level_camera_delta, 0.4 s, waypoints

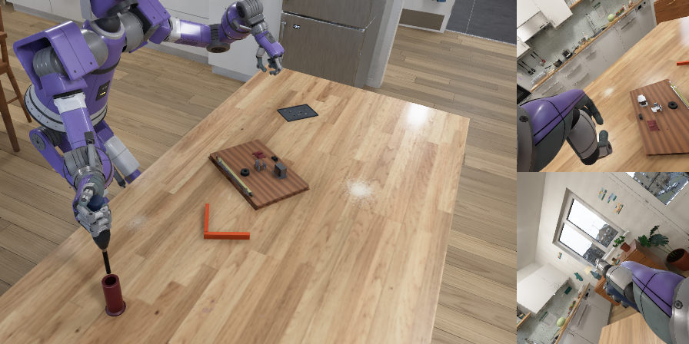R -221 622 636, 90 -1 -44, -44 -1 -90, 0, tips 65 95 80, 22 52 85, 5 49 84, -12 49 84. L 86 679 1417, 0 100 0, -82 0 57, 5, tips 18 -32 106, 18 -61 108, 6 -44 74, -10 -40 66. Base. Camera 1717, 5 62 79, 100 -8 0

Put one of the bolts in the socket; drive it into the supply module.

R500497501500500501500t499500500i500499497m500500496r500500497 L500500500500500500501t500500500i500500500m500500500r500500500
